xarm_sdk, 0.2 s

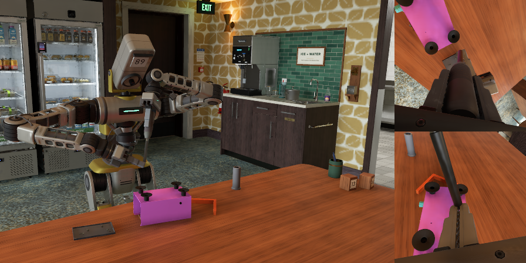R 413 -83 1002, 26 86 -44, 93 -10 36, 2. L 364 -28 1141, 32 -29 -90, 65 -62 43, 32. Base. Camera 1692 -629 1411, -83 52 -20, 53 85 2
right.set_servo_cartesian([412.9, -82.6, 1001.7, 140.9, -55.3, 117.8])
right.set_gripper_position(13)
left.set_servo_cartesian([363.7, -28.0, 1141.3, 154.6, -0.7, 46.6])
left.set_gripper_position(246)
base.move(0.0, 0.0, 0.0)

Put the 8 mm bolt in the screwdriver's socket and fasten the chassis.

right.set_servo_cartesian([411.7, -80.9, 1004.6, 140.3, -55.7, 118.6])
right.set_gripper_position(0)
left.set_servo_cartesian([362.9, -29.1, 1140.3, 154.6, -0.6, 46.3])
left.set_gripper_position(171)
